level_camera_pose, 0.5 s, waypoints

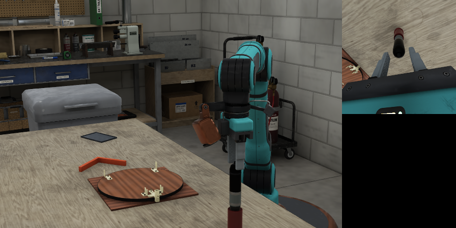R 159 419 1237, 0 100 0, 24 0 -97, 46. Camera 644, 0 23 97, 100 2 0
R540605559500600500524500403046

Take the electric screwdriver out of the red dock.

R540613559500600500524500403046
